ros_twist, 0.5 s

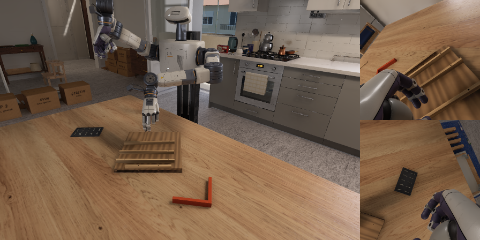R 629 -111 404, -5 51 -86, 23 -83 -51, 20, tips 17 22 106, 17 71 108, 7 43 74, -10 40 66, -21 39 60. L 690 127 103, 4 2 -100, -88 -47 -5, 20, tips 15 -29 124, 24 -64 125, 7 -64 126, -10 -40 66, -21 -39 60. Base. Camera 1431 634 564, -82 -38 -43, -42 91 1

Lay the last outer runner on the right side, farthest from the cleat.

right_twist: {linear: {x: 0.000, y: 0.000, z: 0.000}, angular: {x: 0.00, y: 0.00, z: 0.00}}
right_gripper: {position: 0.020}
right_thumb: {thumb_x: 0.000, thumb_y: 0.000, thumb_z: 0.000}
right_index: {index_x: 0.000, index_y: 0.000, index_z: 0.000}
right_middle: {middle_x: 0.000, middle_y: 0.000, middle_z: 0.000}
right_ring: {ring_x: 0.000, ring_y: 0.000, ring_z: 0.000}
right_little: {little_x: 0.000, little_y: 0.000, little_z: 0.000}
left_twist: {linear: {x: -0.011, y: 0.009, z: 0.018}, angular: {x: 0.00, y: 0.00, z: 0.00}}
left_gripper: {position: 0.019}
left_thumb: {thumb_x: 0.000, thumb_y: 0.000, thumb_z: 0.000}
left_index: {index_x: 0.000, index_y: 0.000, index_z: 0.000}
left_middle: {middle_x: 0.000, middle_y: 0.000, middle_z: 0.000}
left_ring: {ring_x: 0.000, ring_y: 0.000, ring_z: 0.000}
left_little: {little_x: 0.000, little_y: 0.000, little_z: 0.000}
cmd_vel: {linear: {x: 0.000, y: 0.000}, angular: {z: 0.000}}
